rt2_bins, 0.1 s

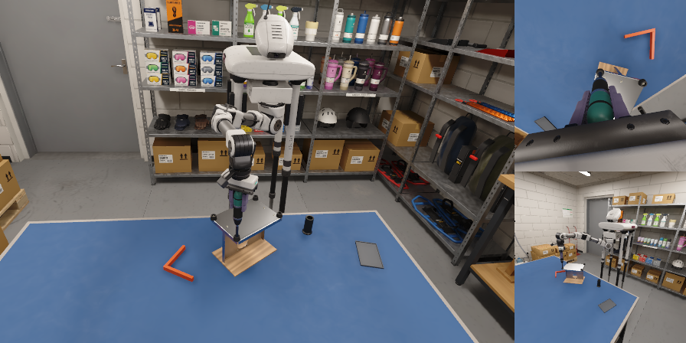R 838 -210 1099, 1 -1 -100, -49 -87 0, 32. Base. Camera 1636 -299 1700, -85 16 -50, 14 99 7

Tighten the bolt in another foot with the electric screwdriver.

0 128 128 133 128 128 128 252 128 128 128
